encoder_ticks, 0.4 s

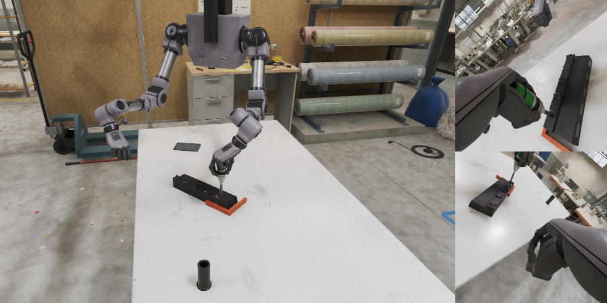R joints 28 6 74 38 -83 -60, 580 -230 143, 0 0 -100, 50 86 -1, 0, tips 15 41 108, 21 50 109, 5 44 70, -11 41 62, -27 38 56. L joints 25 9 84 41 -87 -54, 566 233 174, 0 -3 -100, -54 84 -3, 29, tips 14 -25 124, 22 -68 125, 5 -68 125, -12 -43 56, -28 -40 51. Torso joints 563. Base. Camera 1614 620 831, -84 -29 -45, -34 94 2
2367,2120,2887,2476,1099,1366,0,15,41,108,21,50,109,5,44,70,-11,41,62,-27,38,56,2328,2145,3000,2514,1060,1436,29,14,-25,124,22,-68,125,5,-68,125,-12,-43,56,-28,-40,51,563,0,0,2048

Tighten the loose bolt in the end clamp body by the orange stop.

2366,2119,2887,2475,1099,1367,1,15,42,108,21,49,109,5,44,70,-12,41,62,-27,38,56,2305,2190,3012,2607,1095,1427,14,19,-58,112,22,-51,120,4,-49,118,-12,-43,56,-28,-40,51,563,0,0,2048
